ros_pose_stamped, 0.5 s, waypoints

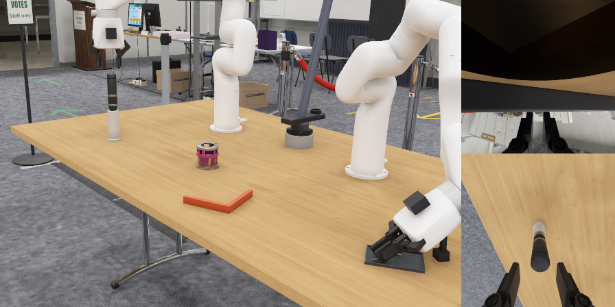R 486 -452 276, 0 1 -100, -96 28 0, 50. L 492 686 30, 67 -42 -61, 53 85 0, 13. Camera 1348 1200 510, -62 -73 -29, -76 65 2
right_pose: {position: {x: 0.4860, y: -0.4521, z: 0.2757}, orientation: {x: -0.602, y: 0.799, z: 0.002, w: 0.004}}
right_gripper: {position: 0.0495}
left_pose: {position: {x: 0.4918, y: 0.6855, z: 0.0303}, orientation: {x: 0.249, y: 0.863, z: -0.124, w: 0.422}}
left_gripper: {position: 0.0133}

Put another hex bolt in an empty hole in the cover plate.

right_pose: {position: {x: 0.4860, y: -0.4521, z: 0.2758}, orientation: {x: -0.602, y: 0.799, z: 0.002, w: 0.004}}
left_pose: {position: {x: 0.4919, y: 0.6856, z: 0.0303}, orientation: {x: 0.249, y: 0.863, z: -0.123, w: 0.422}}
left_gripper: {position: 0.0003}
